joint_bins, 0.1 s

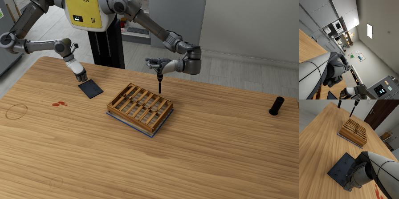R joints 58 32 -79 129 41 -72 49, 426 73 815, -10 -8 -99, 48 87 -12, 0, tips 18 41 123, 19 61 124, 7 47 80, -11 43 71. L joints 2 56 35 85 147 -92 30, 445 505 1075, -30 -95 14, -96 29 -4, 0, tips 25 -82 121, 25 -86 103, 5 -34 64, -12 -33 59. Torso joints 667. Base. Camera 1395 764 1816, -66 -18 -73, -25 97 -1

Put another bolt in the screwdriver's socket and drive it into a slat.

128 128 128 128 128 128 128 0 128 128 128 128 128 128 128 128 128 128 128 128 128 128 128 128 128 128 128 0 128 128 128 128 128 128 128 128 128 128 128 128 128 128 128 128
